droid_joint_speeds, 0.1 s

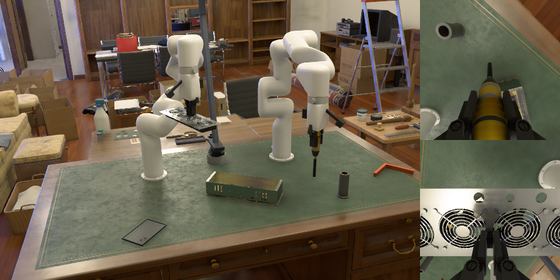R joints -54 -62 39 117 37 113 53, 310 -172 388, 0 -1 -100, -93 -36 0, 7. L joints 13 -2 -6 111 0 71 44, 525 274 276, 0 0 -100, 60 -80 0, 32. Camera 1867 -446 856, -91 20 -36, 23 97 -5

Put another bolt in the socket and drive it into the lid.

[-0.03, 0.13, 0.43, -0.46, 0.31, 0.00, -0.04, 1.00, 0.00, 0.00, 0.00, 0.00, 0.00, 0.00, 0.00, 1.00]
